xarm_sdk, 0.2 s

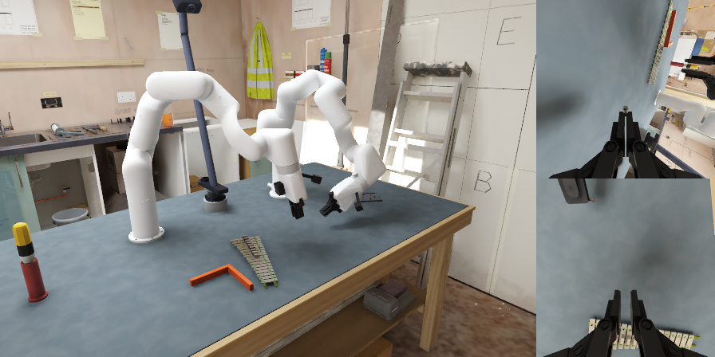R 467 52 127, 5 20 -98, 97 -26 0, 13. L 438 230 69, -21 -82 -53, -2 -54 84, 2. Camera 1304 -710 613, -75 58 -31, 61 79 -2
right.set_servo_cartesian([466.7, 52.1, 127.4, -179.9, -12.0, 74.9])
right.set_gripper_position(123)
left.set_servo_cartesian([437.8, 230.1, 69.1, 122.0, 5.4, -11.1])
left.set_gripper_position(16)

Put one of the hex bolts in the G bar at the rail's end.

right.set_servo_cartesian([466.7, 52.2, 127.4, -179.8, -12.0, 74.9])
left.set_servo_cartesian([448.4, 201.2, 69.1, 117.8, -15.3, -22.1])
left.set_gripper_position(0)
